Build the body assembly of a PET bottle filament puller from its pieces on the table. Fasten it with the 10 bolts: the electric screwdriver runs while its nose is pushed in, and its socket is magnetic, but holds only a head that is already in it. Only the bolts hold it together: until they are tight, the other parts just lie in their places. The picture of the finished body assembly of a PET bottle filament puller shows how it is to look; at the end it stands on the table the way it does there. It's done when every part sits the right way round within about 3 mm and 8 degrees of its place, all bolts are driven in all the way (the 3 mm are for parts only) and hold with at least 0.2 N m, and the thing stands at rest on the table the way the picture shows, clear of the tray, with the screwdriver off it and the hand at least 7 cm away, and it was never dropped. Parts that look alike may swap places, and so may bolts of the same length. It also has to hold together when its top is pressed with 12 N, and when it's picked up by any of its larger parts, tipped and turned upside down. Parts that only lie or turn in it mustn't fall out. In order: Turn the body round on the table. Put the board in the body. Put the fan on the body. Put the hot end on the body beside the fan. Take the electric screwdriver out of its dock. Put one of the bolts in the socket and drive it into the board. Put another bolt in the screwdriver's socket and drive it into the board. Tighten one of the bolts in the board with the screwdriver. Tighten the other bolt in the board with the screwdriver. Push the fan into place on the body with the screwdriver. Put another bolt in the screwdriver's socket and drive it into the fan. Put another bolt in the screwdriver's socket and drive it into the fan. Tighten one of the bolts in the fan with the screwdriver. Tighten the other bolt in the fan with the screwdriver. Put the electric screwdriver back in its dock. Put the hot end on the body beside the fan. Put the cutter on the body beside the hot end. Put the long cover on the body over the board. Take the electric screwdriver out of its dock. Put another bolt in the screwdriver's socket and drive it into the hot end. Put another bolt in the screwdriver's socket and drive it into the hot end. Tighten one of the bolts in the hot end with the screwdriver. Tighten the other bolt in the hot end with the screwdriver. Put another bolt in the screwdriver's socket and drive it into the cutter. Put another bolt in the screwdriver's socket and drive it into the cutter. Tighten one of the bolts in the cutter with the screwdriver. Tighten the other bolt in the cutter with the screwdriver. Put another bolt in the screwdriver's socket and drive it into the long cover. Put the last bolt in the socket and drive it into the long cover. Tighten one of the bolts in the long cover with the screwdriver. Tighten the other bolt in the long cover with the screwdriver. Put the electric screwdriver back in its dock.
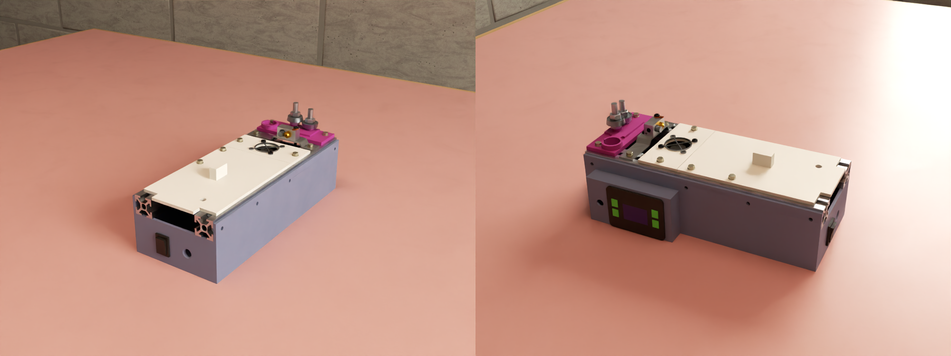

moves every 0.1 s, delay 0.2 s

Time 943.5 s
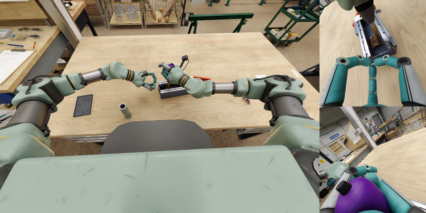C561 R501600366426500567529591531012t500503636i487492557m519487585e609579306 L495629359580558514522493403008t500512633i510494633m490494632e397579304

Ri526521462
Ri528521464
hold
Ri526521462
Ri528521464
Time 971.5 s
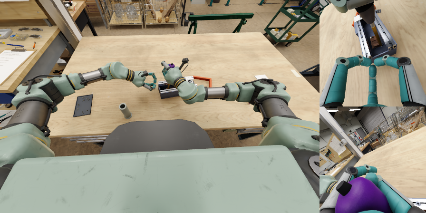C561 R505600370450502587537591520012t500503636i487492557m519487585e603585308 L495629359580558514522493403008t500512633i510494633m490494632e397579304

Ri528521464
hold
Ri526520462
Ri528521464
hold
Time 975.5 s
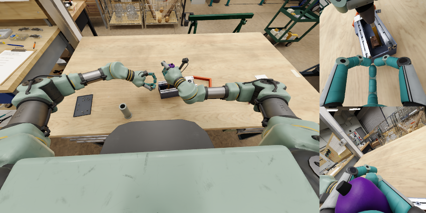C561 R505600371450502587538591520012t500503636i487492557m519487585e603585308 L495629359580558514522493403008t500512633i510494633m490494632e397579304

hold
Ri526520462
Ri528521464
Rt500503499
Ri526520462
Ri528521464
Rt500502498
Rt500503498i526520462
Ri528521464
hold
Ri526520462
Ri528521464
hold
Ri526520462
Ri528521464
hold
Ri526520462
Ri528521464
hold
Ri526520462
Ri528521464
hold
Ri526520462
Ri528521464
hold
Ri526520462
Ri528521464
hold
Ri526520462
Ri528521464
hold
Ri526520462
Ri528521464
hold
R499497498i526520462
R499496499500501500500i528521464
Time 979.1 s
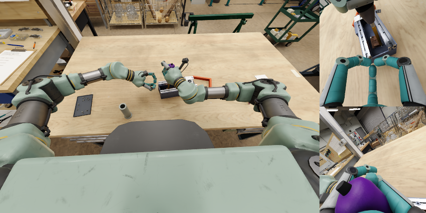C561 R505600371450502587538591520012t500503636i487492557m519487585e603585308 L495629359580558514522493403008t500512633i510494633m490494632e397579304

R500496500500504500500
R502497501500507500500i526520462
R503498501499508500500i528521464
R504498501499507500500
R503499500i526520462
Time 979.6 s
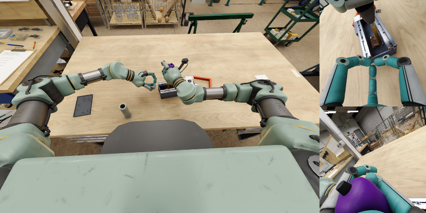C561 R506600371455502589538591518012t500503636i487492557m519487585e601586308 L495629359580558514522493403008t500512633i510494633m490494632e397579304

R501500499i528521464
R500500499500501500500
R500499499i526520462
R500498499i528521464
R501497499500501500500
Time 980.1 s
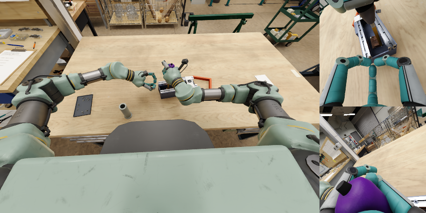C561 R507600371460502591539591515012t500503636i487492557m519487585e599588308 L495629359580558514522493403008t500512633i510494633m490494632e397579304

R502497500500504500500i526520462
R503497500500506500500i528521464
R504497500499508500500
R504498500499507500500i526521462
R502499500i528521464
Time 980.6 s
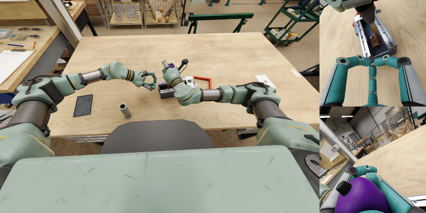C561 R508600372464502593540591513012t500503636i487492557m519487585e598590308 L495630359580558514522493403008t500512633i510494633m490494632e397579304

R500500499500502500500
R500500499i526521462
R500499499i528521464
R501498499
R501497499500501500500i526520462
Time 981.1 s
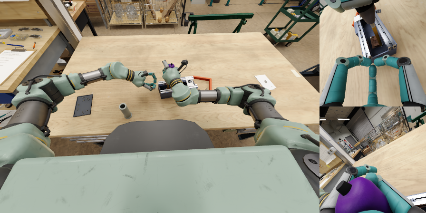C561 R509600372469502595540591511012t500503636i487492557m519487585e596592308 L495629359580558514522493403008t500512633i510494633m490494632e397579304

R502497499500504500500i528521464
R503497499499507500500
R504498500499508499500i526520462
R504499500499507499500i528521464
hold
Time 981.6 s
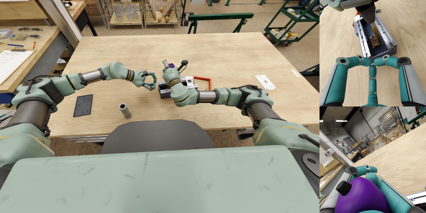C561 R510600372474503597541591508012t500503636i487492557m519487585e595594308 L495630359580558514522493403008t500512633i510494633m490494632e397579304

R501500499i526521462
R500499499500501500500i528521464
hold
Ri526520462
Ri528521464
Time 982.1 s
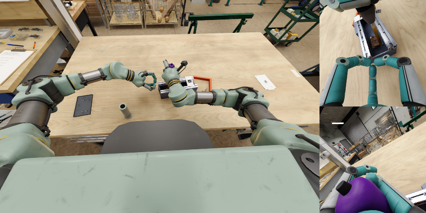C561 R511600373480502598542591506012t500503636i487492557m519487585e592596308 L495629359580558514522493403008t500512633i510494633m490494632e397579304

hold
R500499499i526520462
Ri528521464
hold
Ri526520462
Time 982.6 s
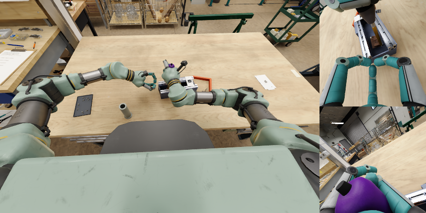C561 R511600373480503598542591506012t500503636i487492557m519487585e592596308 L495629359580558514522493403008t500512633i510494633m490494632e397579304

Ri528521464
hold
Ri526520462
Ri528521464
hold
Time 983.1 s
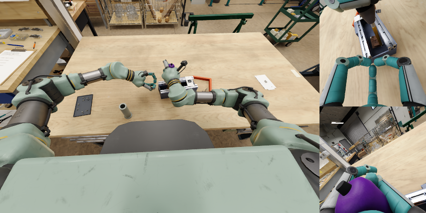C561 R511600373480503598542591506012t500503636i487492557m519487585e592596308 L495629359580558514522493403008t500512633i510494633m490494632e397579304

Ri526520462
Ri528521464
hold
Rt500504498i526520462
Ri528521464
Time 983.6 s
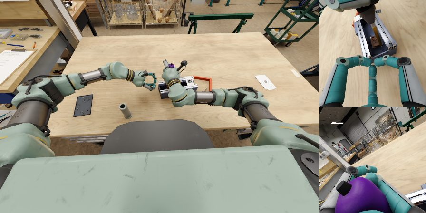C561 R511600373480503598542591506012t500503636i487492557m519487585e592596308 L495629359580558514522493403008t500512633i510494633m490494632e397579304

hold
Rt500503499i526520462
Ri528521464
hold
Ri526520462
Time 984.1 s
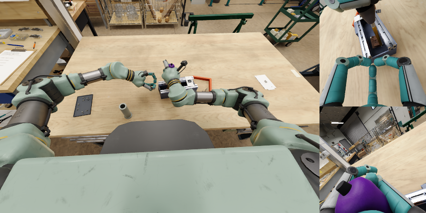C561 R511600373480503598542590506012t500503636i487492557m519487585e592596308 L495629359580558514522493403008t500512633i510494633m490494632e397579304

Ri528521464
hold
Rt500503499i526520462
Ri528521464
Rt500503498
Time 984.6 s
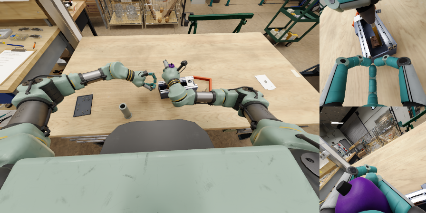C561 R511600373480503598542590506012t500503637i487492557m519487585e592596308 L495629359580558514522493403008t500512633i510494633m490494632e397579304

Rt500503498i526520462
Ri528521464
hold
Rt500502499i526520462
Ri528521464
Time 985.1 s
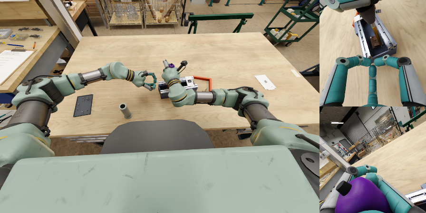C561 R511600373480503598542590506012t500503636i487492557m519487585e592596308 L495629359580558514522493403008t500512633i510494633m490494632e397579304

hold
Ri526520462
Ri528521464
hold
Ri526520462
